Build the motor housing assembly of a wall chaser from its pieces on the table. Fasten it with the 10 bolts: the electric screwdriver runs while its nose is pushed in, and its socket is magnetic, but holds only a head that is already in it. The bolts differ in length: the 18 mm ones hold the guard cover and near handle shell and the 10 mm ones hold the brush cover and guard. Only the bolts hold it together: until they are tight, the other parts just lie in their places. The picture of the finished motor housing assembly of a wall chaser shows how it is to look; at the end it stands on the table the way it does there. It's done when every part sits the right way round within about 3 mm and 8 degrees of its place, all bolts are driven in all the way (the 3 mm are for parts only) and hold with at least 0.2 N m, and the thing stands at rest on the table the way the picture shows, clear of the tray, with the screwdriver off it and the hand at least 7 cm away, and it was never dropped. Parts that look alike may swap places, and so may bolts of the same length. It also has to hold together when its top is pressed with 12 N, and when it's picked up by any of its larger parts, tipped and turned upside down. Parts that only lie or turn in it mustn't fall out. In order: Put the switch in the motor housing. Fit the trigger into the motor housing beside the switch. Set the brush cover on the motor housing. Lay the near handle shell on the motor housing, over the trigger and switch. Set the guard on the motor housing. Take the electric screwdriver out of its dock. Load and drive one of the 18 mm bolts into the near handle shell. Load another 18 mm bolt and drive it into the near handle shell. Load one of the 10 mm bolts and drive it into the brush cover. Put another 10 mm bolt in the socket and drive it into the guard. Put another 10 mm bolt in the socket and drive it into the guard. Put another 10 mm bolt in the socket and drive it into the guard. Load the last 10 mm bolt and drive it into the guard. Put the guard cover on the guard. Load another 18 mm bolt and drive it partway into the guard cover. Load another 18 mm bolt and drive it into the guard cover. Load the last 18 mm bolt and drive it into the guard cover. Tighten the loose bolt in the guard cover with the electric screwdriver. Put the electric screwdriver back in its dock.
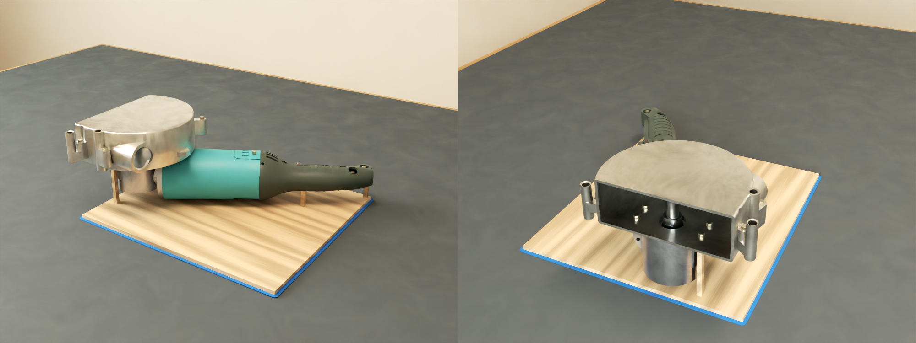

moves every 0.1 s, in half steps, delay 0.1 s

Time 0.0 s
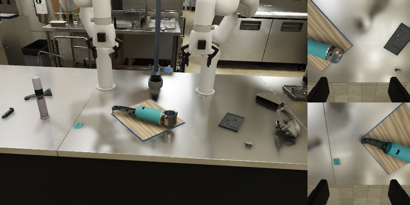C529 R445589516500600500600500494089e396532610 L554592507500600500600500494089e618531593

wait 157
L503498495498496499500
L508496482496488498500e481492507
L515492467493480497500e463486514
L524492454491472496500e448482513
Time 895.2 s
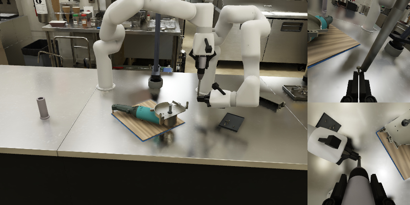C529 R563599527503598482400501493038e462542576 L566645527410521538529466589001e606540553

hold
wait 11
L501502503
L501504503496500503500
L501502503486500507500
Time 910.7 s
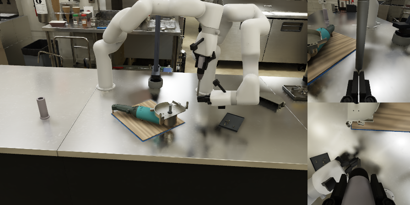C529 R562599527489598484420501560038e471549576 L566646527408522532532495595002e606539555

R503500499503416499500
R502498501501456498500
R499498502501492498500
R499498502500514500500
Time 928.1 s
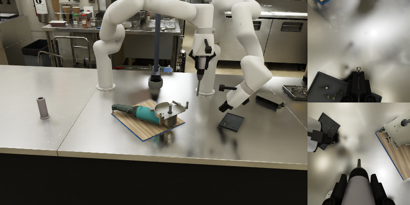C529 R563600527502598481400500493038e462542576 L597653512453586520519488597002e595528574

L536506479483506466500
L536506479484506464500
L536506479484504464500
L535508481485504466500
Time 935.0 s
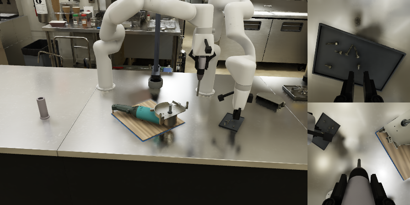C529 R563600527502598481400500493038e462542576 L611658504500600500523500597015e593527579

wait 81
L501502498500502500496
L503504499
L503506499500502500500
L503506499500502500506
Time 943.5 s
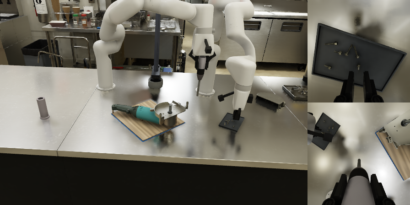C529 R563600527502598481400500493038e462542576 L611658504500600500524500597011e593527578

L504508497500504500500
L504510497
L503512499
L502510501
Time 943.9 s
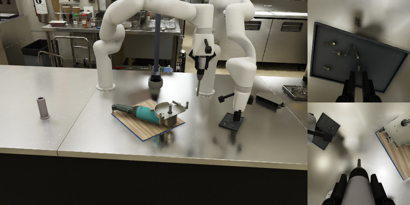C529 R563600527502598481400500493038e462542576 L612660503500600500526500597011e593528576

L502508501
L500508500
L500508500
L500506500
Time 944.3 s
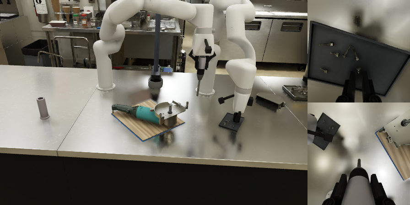C529 R563600527502598481400500493038e462542576 L612662503500600500526500597011e594528574

L500504500
L500504500
L500504500
L500504500
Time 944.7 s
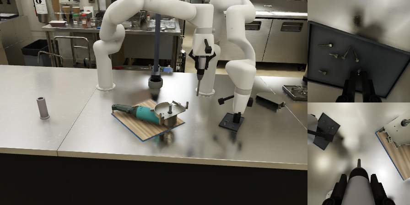C529 R563600527502598481400500493038e462542576 L612663503500600500526500597011e594529574

L500504500
L500506500
L500500500
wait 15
L500502500500500500495
L500502500500500500495
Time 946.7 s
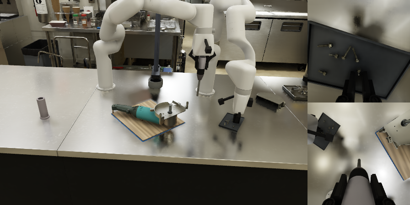C529 R563600527502598481400500493038e462542576 L612663503500600500526500597011e594529573

L500502500500500500494
hold
L500502500500500500495
hold
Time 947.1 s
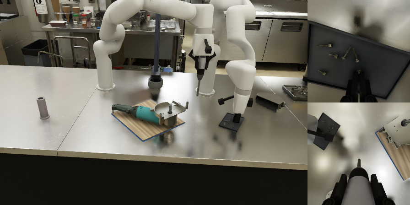C529 R563600527502598481400500493038e462542576 L612663503500600500526500597002e594529573

hold
hold
hold
hold
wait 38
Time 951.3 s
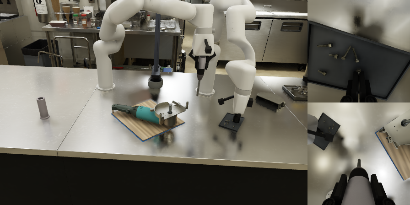C529 R563600527502598481400500493038e462542576 L612663503500600500526500597002e594529573

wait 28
L500498500
L500492500
L497484501501500503500
L495476502502500505500
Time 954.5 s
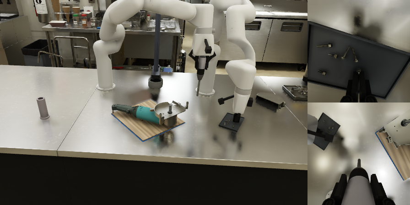C529 R563600527502598481400500493038e462542576 L612662504499600501526500597002e594528575

L489474504504498511500
L482474509507496519500
L476480513512496526500
L470484517514496531500
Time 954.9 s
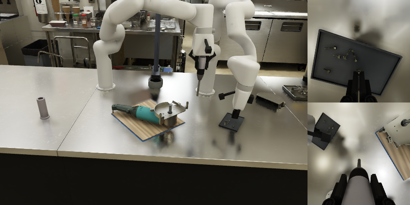C529 R563600527502598481400500493038e462542576 L609657506488599505524498597002e593527578

L467488518515494534500
L467492520517494534500
L465492519519494535500
L465492519517494534500
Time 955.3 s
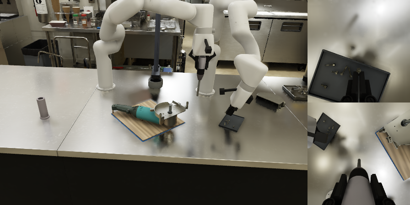C529 R563600527502598481400500493038e462542576 L601655510464592516521492597002e595528575

L467492518517494534500
L467494520519494535500
L469494519517494534500
L469494519517494534500
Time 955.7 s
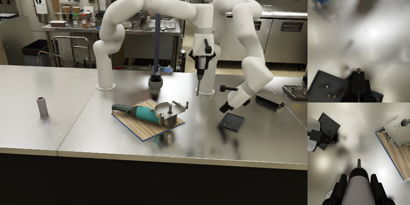C529 R563600527502598481400500493038e462542576 L594653514443579524520485597002e598530569

L468494521519496535500
L469494519520496533500
L467494518520496533500
L467492518520496533500
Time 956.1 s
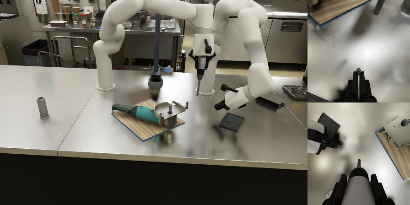C529 R563600527502598481400500493038e462542576 L588652517426559531521477595002e602534561

L467492518520496533500
L467494520520496533500
L467494518518498533500
L465494519519498531500
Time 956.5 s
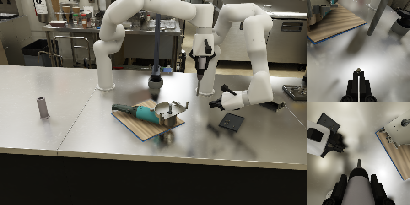C529 R563600527502598481400500493038e462542576 L580650521414536536526470592002e608540553

L465494519515498525500
L459498523511498518500
L457498522506500511500
L458500520
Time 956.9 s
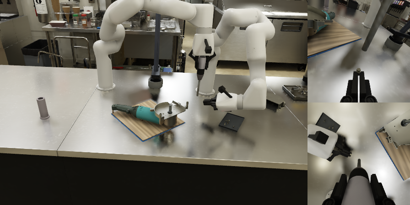C529 R563600527502598481400500493038e462542576 L572649526409520537529466589002e609544549

L465500514
L475500511
L486500507
L495500502
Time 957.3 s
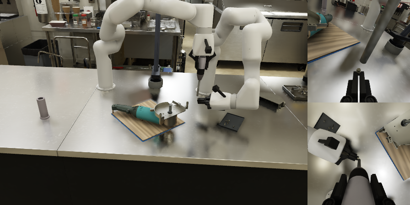C529 R563600527502598481400500493038e462542576 L567649528409520538530466589002e607542550

hold
hold
L500500500
hold
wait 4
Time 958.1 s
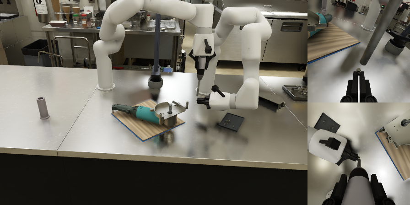C529 R563600527502598481400500493038e462542576 L566649528409520538530466589002e607542550

hold
hold
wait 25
L498494499
L497488501
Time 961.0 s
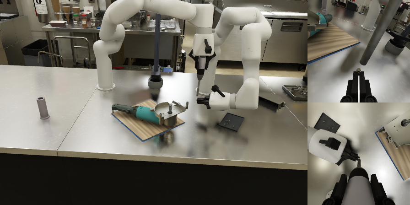C529 R563600527502598481400500493038e462542576 L566649528409520538530466589002e607542551

L497486501
L497490501
L500490500
L501490498
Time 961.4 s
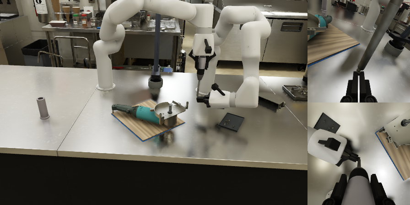C529 R563600527502598481400500493038e462542576 L566647528410520538530466589002e606541552

hold
L500498500
hold
hold
hold
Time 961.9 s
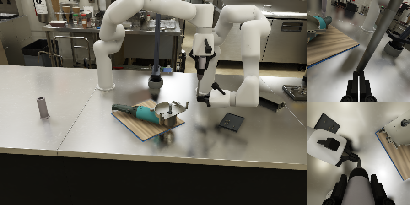C529 R563600527502598481400500493038e462542576 L566646528410520538530466589002e606540553

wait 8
L500498500
L500498500499500502500
L500498500489500504500
L500498500481500509500
L499498497473500510500
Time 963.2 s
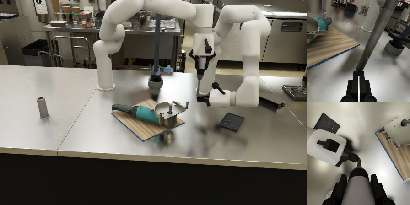C529 R563600527502598481400500493038e462542576 L566646528409520536531473591002e606540554

L499500497473500510500
L500500496476498509500
L499500497478498510500
L499498497
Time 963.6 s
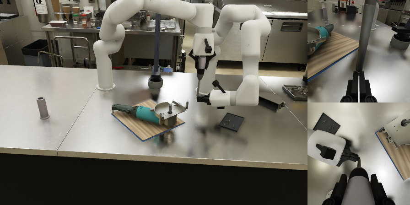C529 R563600527502598481400501493038e462542576 L566646527407520532531492595002e607539555

hold
hold
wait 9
R499500502501530498500
R496498503501576498500
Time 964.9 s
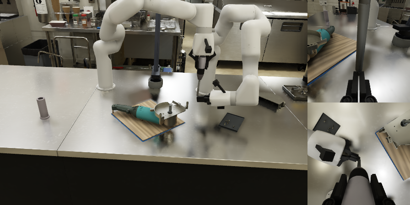C529 R563600527502598481400501495038e462542576 L566646527407520532531494595002e607539555

R496498503500610500500
R497498505500622500500
R498498504500618500500
R500496504500612500500
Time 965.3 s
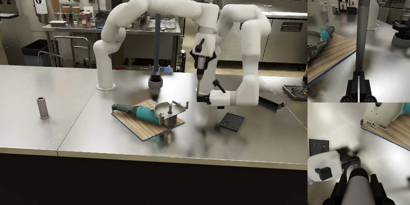C529 R562600527488598485425501566038e473551576 L566646527407520532531494595002e607539555

R502496505500580500500
R500496504500536500500
R502496501501478498500
R501496498503422499500
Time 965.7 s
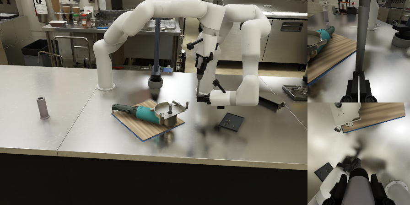C529 R562600528482598491460501592038e477556576 L566646527407520532531494595002e607539555

R502496496503390499500
R503496499501382498500
R503496499503406499500
R500496500502440501500
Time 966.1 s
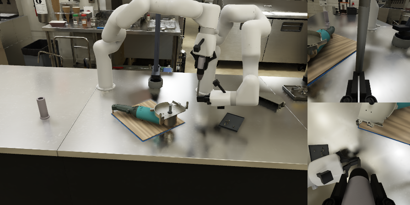C529 R562600527493598482408501539038e467545577 L566646527407520532531494595002e607540555

R499498502500482500500
R499496502500510500500
R499496502502518501500
hold
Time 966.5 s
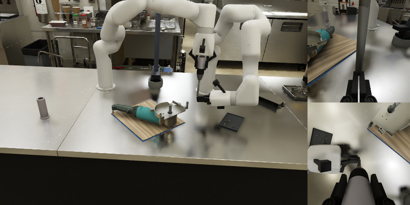C529 R562600527495598481405501530038e466544577 L566646527407520532531494595002e607539555

hold
hold
hold
hold
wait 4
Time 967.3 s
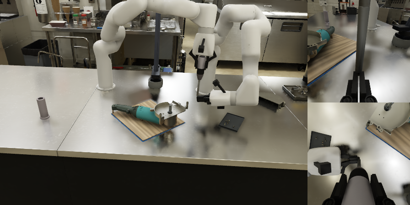C529 R562600527495598481405501532038e466544577 L566646527407520532531494595002e607539555

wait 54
R500498500
hold
hold
R499498502
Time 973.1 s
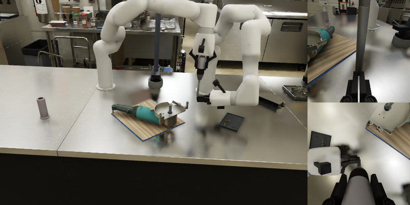C529 R562600527495598482405501532038e467545577 L566646527407520532531494595002e607539555

L500502500498500499514
L500502500498500499505
R499498502 L500500500
hold
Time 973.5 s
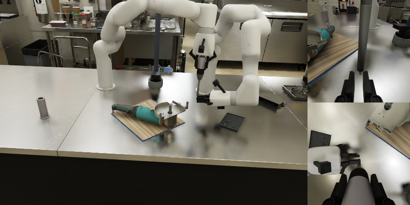C529 R562600527495598482405501532038e467545577 L566646527407521532531495595019e607539555

hold
hold
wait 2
L505498498
L513496495
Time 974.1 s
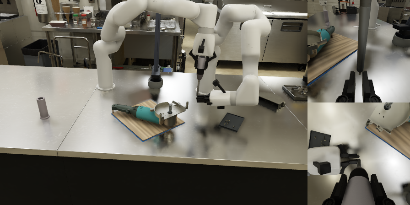C529 R562600527494598482405500532038e467545577 L566646527407520532531495595011e607539555

L524496491
R497496496 L534494489503500499500
R494494493 L539492487505498498504
R485488484500498500500 L536492484510496493500
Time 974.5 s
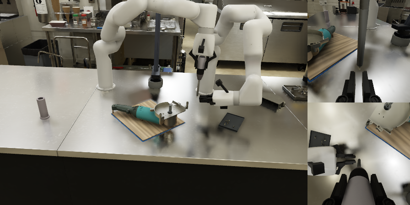C529 R562600527494598482405500532038e466544577 L571645525407521532531493595011e609540555

R474482475500494500500 L529496485516494490500
R462474463500492500500 L520498485520492485500
R452470456501492498500 L514502489525490483500
R448466451501492498500 L510502489526488481500
